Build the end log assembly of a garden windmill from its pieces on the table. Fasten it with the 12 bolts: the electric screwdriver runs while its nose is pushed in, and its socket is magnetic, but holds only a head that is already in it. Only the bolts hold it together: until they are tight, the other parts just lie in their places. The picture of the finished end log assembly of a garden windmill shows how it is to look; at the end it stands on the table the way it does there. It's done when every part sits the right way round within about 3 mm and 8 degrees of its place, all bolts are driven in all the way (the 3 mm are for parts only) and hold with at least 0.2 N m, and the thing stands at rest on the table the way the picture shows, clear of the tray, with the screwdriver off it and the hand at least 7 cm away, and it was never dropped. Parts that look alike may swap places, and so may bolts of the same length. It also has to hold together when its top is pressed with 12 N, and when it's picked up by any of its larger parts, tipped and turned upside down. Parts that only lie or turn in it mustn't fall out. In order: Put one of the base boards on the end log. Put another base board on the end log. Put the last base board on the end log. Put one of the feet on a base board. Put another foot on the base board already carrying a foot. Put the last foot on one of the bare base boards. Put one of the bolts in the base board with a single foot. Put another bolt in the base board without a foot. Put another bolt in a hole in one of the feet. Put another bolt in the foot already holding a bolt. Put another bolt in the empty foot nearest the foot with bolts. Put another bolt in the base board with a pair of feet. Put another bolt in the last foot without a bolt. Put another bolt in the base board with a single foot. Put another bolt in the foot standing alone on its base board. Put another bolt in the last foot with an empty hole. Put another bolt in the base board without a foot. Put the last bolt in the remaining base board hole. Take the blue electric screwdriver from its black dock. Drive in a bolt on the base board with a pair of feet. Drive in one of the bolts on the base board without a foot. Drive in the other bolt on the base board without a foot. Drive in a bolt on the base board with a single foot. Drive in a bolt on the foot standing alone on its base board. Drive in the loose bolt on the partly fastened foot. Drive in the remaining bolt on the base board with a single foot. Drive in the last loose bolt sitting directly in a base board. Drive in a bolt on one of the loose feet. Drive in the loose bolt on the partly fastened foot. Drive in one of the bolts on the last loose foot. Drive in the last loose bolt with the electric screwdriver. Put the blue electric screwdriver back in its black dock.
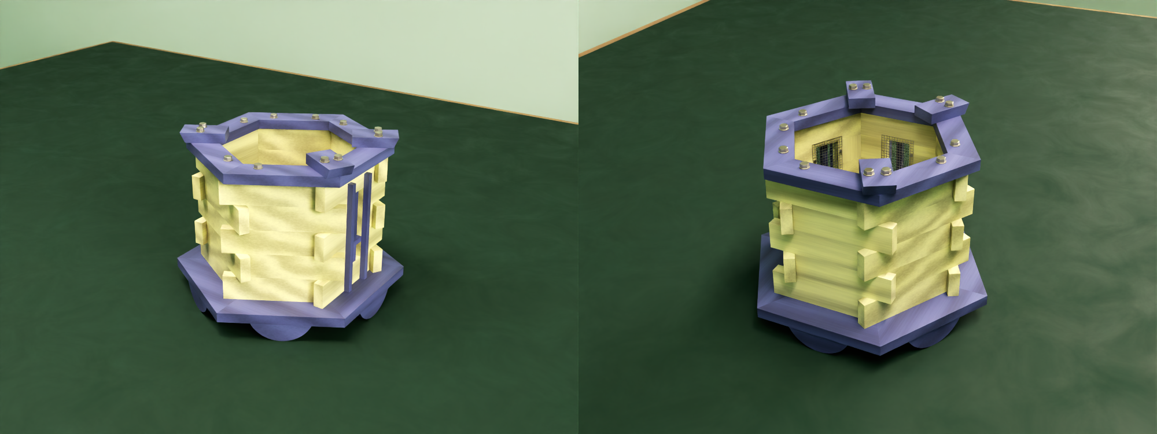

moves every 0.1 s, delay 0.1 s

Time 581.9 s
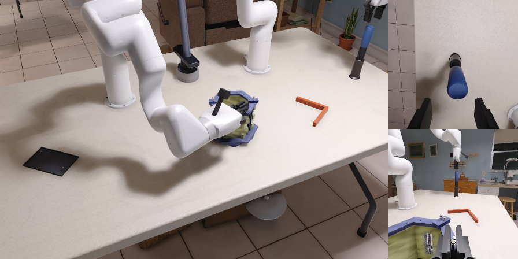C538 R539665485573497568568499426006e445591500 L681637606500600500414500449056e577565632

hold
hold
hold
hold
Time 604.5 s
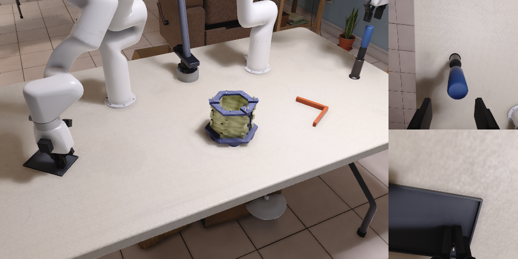C538 R391701455501600501599500485006e444576519 L681637606500600500414500449056e577565632

R503476496500499501500
R514472490500494501500
R527473485500489501500
R536473480500486501500
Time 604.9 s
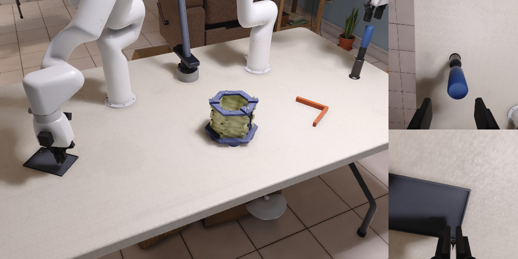C538 R395692453500600500600500490006e444573525 L681637606500600500414500449056e577565633

R540474477500485501500
R541474475500484501500
R541474474500484501500
R542473474500484501500
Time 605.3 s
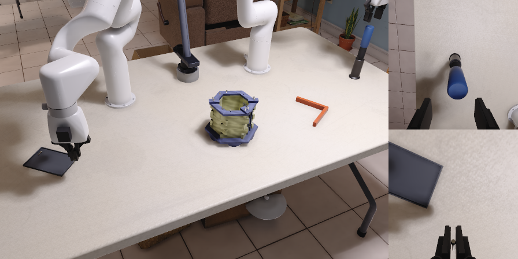C538 R411681443498600499599502512006e446571532 L681637606500600500414500449056e577565633

R543473475500484501500
R542473476500484501500
R541474477500484501500
R543473476500484502500
